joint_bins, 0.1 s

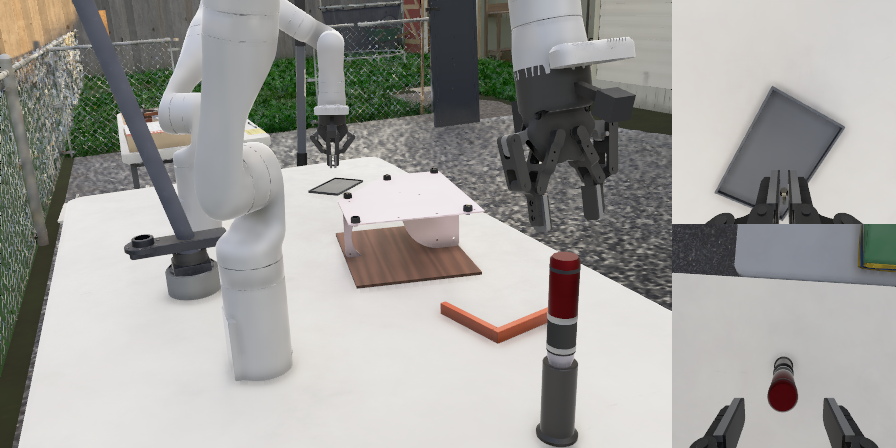R joints -57 12 -20 100 16 61 -56, 351 -638 286, 2 -23 -97, -100 -6 0, 60. L joints -57 48 -54 103 51 57 90, 457 532 88, -3 7 -100, -94 33 5, 6. Camera -79 -1207 510, 28 91 -32, 95 -31 -6

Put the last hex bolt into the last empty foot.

128 128 128 128 128 128 128 180 142 121 133 129 123 133 108 15
